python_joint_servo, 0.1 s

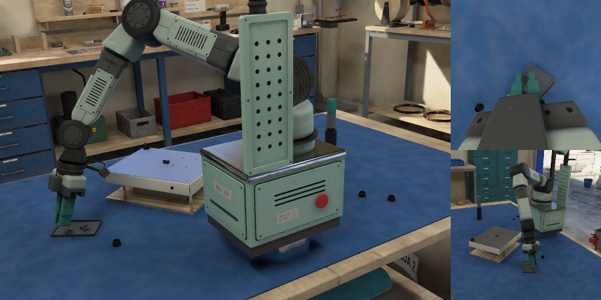R joints -27 64 28 95 -29 17 -37, 331 411 43, -7 31 -95, 97 22 0, 13. Camera -847 588 608, 82 -46 -34, -50 -86 -5
arm.servo_j([-0.479, 1.123, 0.487, 1.651, -0.505, 0.304, -0.650])
arm.gripper.move(0.013)

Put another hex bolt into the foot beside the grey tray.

arm.servo_j([-0.367, 1.165, 0.568, 1.695, -0.524, 0.216, -0.726])
